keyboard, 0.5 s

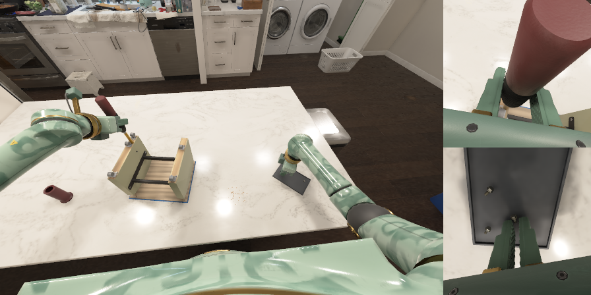R 290 665 363, 0 100 0, -37 0 -93, 7. L -360 385 411, 3 62 78, 100 0 -3, 29. Base. Camera 680, 0 79 61, 100 0 0

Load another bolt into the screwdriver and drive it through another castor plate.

R> x7 L> f1 s1 x29
